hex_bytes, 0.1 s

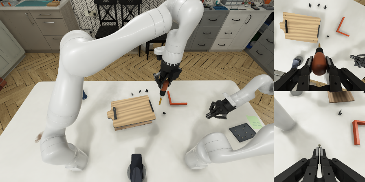R 462 707 378, -61 78 -16, -18 6 98, 2. L 135 440 408, -1 100 0, 93 1 36, 34. Camera 1581, 0 77 63, 100 0 0

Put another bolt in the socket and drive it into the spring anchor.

8F88628998028AD7EBFFF7FB80E84F800800800FF1
